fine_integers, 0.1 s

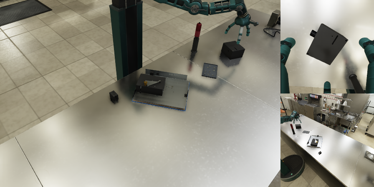R 576 428 152, 1 0 -100, -43 -90 0, 148, tips 0 -85 152, 73 42 152, -73 42 152. Base. Camera 1154 -1002 932, -54 48 -69, 67 74 0
57642,42806,15192,-30611,6972,-89,14780,0,-8461,15236,7301,4215,15219,-7303,4217,15246,0,0,0

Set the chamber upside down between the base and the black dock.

57643,42817,12678,-30638,6963,-61,14780,0,-8398,15249,7331,4239,15205,-7331,4240,15182,28,0,-4
